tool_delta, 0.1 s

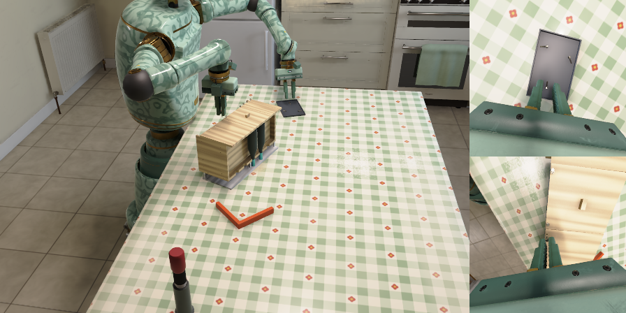R -74 747 1461, 0 100 0, 96 0 -28, 6. L 208 921 1929, 5 94 -34, -99 0 -14, 20. Base. Camera 1723, -2 54 84, 100 4 0

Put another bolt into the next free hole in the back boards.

R500500501500500500497 L501500503500500499489
